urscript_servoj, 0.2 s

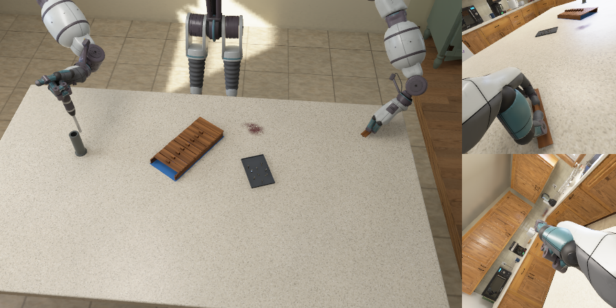R joints 88 74 -115 115 -36 -65 -146, 698 -428 354, 92 40 0, 40 -92 0, 0, tips 71 123 96, 33 57 70, 7 45 70. L joints 17 76 -43 59 143 -57 -89, 407 731 4, -14 -18 -97, -78 63 0, 4, tips 24 -39 133, 27 -73 135, 9 -54 86. Torso joints 559. Base. Camera 1721 210 1376, -63 -4 -77, -8 100 1
servoj([1.5385, 1.2918, -2.0123, 2.0103, -0.6270, -1.1342, -2.5521]) # right
rq_move(255) # right
set_thumb([0.071, 0.123, 0.096]) # right
set_index([0.033, 0.057, 0.070]) # right
set_middle([0.007, 0.045, 0.070]) # right
servoj([0.2968, 1.3287, -0.7590, 1.0365, 2.5038, -0.9991, -1.5568]) # left
rq_move(247) # left
set_thumb([0.024, -0.039, 0.133]) # left
set_index([0.027, -0.073, 0.135]) # left
set_middle([0.009, -0.054, 0.086]) # left
set_torso([0.559])
set_base([0.000, 0.000, 0.0000])

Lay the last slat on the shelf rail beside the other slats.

servoj([1.5412, 1.2944, -2.0127, 2.0134, -0.6204, -1.1301, -2.5610]) # right
set_index([0.033, 0.059, 0.069]) # right
set_middle([0.008, 0.048, 0.068]) # right
servoj([0.2804, 1.3591, -0.7505, 1.0715, 2.5178, -0.9913, -1.5454]) # left
rq_move(255) # left
set_thumb([0.025, -0.044, 0.131]) # left
set_index([0.028, -0.067, 0.133]) # left
set_middle([0.009, -0.054, 0.082]) # left
set_base([0.000, 0.000, 0.0002])
